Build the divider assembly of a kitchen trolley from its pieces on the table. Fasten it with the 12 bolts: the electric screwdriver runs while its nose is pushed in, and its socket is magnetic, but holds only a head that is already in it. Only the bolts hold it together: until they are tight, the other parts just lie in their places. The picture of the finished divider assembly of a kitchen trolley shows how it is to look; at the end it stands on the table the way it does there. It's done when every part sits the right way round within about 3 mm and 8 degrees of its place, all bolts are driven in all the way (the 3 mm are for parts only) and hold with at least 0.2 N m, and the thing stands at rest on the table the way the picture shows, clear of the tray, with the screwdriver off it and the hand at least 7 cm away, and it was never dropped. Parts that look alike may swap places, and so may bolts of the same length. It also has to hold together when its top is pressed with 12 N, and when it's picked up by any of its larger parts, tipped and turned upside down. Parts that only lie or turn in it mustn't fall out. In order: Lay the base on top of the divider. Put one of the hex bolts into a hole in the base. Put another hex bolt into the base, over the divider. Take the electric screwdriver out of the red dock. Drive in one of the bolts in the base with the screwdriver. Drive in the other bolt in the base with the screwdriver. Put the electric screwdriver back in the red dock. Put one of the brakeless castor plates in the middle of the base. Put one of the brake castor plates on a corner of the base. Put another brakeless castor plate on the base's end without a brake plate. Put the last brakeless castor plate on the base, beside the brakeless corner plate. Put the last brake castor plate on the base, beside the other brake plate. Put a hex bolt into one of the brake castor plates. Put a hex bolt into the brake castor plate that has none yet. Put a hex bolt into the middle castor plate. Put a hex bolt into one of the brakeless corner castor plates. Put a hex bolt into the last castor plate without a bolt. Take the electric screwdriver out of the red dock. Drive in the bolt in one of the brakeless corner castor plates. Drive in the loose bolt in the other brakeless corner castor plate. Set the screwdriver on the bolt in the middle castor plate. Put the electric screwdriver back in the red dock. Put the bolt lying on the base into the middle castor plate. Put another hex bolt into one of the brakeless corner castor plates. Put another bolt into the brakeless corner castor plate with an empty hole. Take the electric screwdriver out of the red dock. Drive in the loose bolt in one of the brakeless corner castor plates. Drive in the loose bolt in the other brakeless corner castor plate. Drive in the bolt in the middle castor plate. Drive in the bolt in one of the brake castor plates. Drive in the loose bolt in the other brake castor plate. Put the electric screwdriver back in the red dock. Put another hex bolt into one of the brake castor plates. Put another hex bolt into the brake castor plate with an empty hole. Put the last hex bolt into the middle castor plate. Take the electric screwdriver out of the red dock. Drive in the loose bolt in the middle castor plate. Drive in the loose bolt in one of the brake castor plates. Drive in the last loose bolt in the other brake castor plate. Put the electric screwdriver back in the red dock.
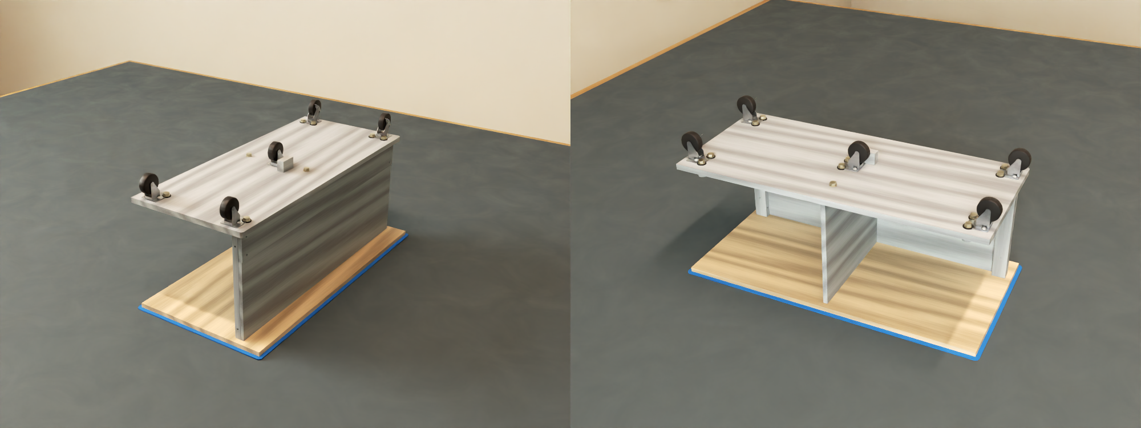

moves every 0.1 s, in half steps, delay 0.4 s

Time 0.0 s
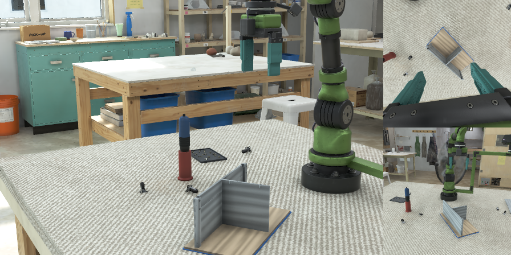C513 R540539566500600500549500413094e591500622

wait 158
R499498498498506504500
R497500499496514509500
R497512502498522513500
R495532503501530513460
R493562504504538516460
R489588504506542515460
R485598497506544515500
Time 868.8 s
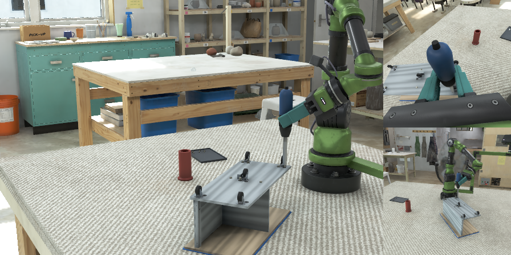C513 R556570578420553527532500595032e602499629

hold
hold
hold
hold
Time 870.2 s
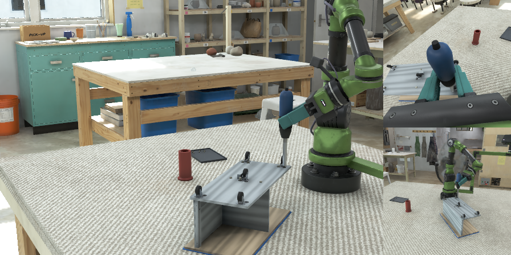C513 R556571578420553528532500595032e602499627

R498506501
R498508501
hold
hold
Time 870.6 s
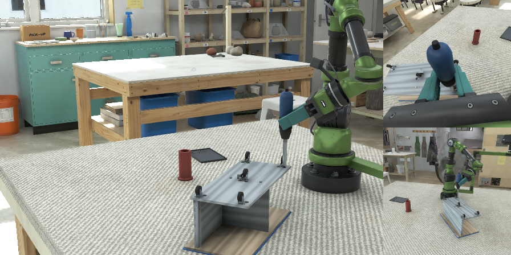C513 R556571577420553528532500595032e602499627

hold
hold
hold
R500508500
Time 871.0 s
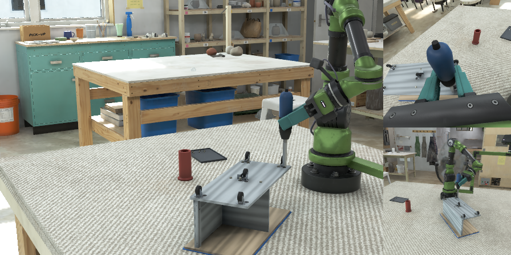C513 R556572578420553527532500595032e602499627

hold
hold
hold
hold
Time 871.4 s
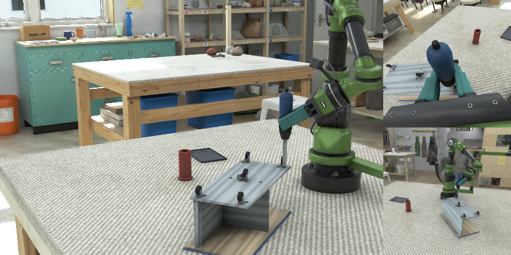C513 R556572578420553527532500595032e602499627

hold
hold
hold
hold
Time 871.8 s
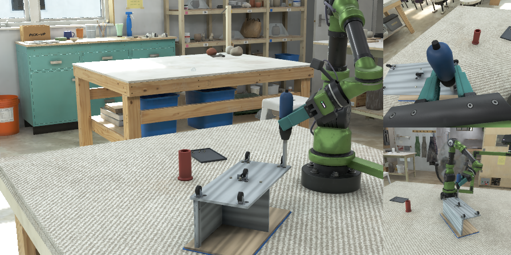C513 R556572577420553528532500595032e601499627

hold
hold
hold
R498508501
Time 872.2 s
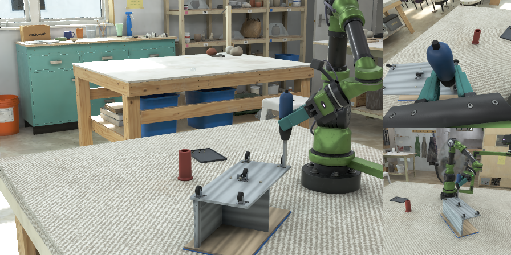C513 R556572577420553527532500595032e601499627

hold
hold
hold
R500506500
